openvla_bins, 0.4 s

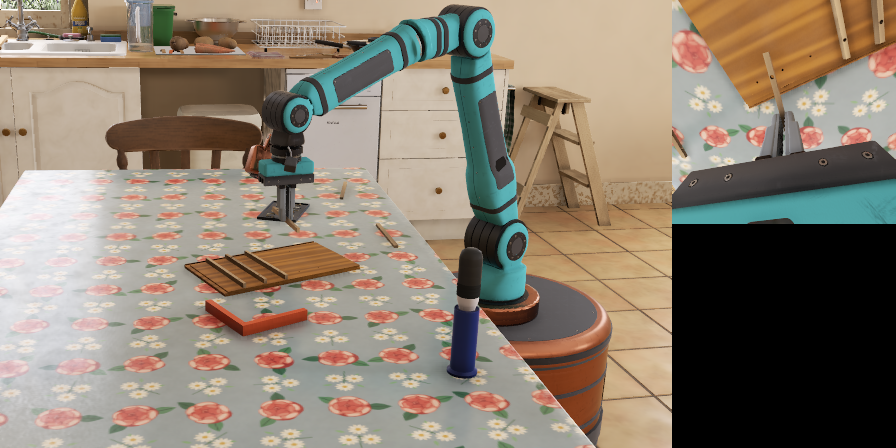R -109 -21 1939, -3 95 30, -93 9 -37, 5. Base. Camera 1395, 3 -95 -30

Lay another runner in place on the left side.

135 154 69 130 102 119 14 128 128 128
